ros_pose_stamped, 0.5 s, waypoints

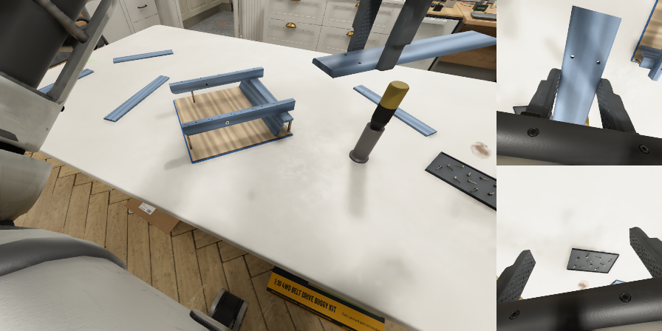R 375 -309 180, 26 0 -97, 0 100 0, 110. L 434 12 299, -1 0 -100, 69 72 -1, 43. Base. Head 25 49. Camera 110 33 405, 59 28 -76, 42 -91 0
right_pose: {position: {x: 0.3752, y: -0.3092, z: 0.1796}, orientation: {x: -0.001, y: 0.992, z: 0.002, w: 0.129}}
right_gripper: {position: 0.1100}
left_pose: {position: {x: 0.4343, y: 0.0117, z: 0.2988}, orientation: {x: -0.371, y: -0.928, z: 0.002, w: 0.004}}
left_gripper: {position: 0.0433}
base: {forward: 0.0000, left: 0.0000, turn_left: 0.000}
head: {pan: 0.438, tilt: 0.856}

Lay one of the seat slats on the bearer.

right_pose: {position: {x: 0.3752, y: -0.3091, z: 0.1795}, orientation: {x: -0.001, y: 0.992, z: 0.002, w: 0.128}}
left_pose: {position: {x: 0.5133, y: 0.1460, z: 0.3027}, orientation: {x: -0.083, y: -0.997, z: 0.003, w: 0.003}}
left_gripper: {position: 0.0297}
